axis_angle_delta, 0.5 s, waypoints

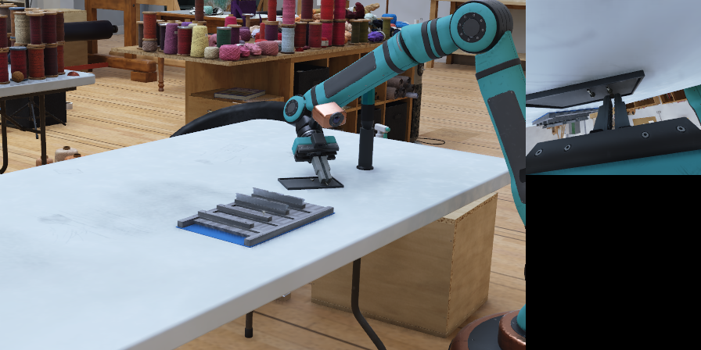R 651 93 20, -63 49 -61, -62 -79 1, 6. Base. Camera -409 1958 572, 54 -80 -25, -83 -56 2

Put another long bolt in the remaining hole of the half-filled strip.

position: 0.5 3.6 3.3; rotation: -0.62 -0.64 -0.45 8.0; gripper: 0.0
base: 0.0 -0.1 0.0
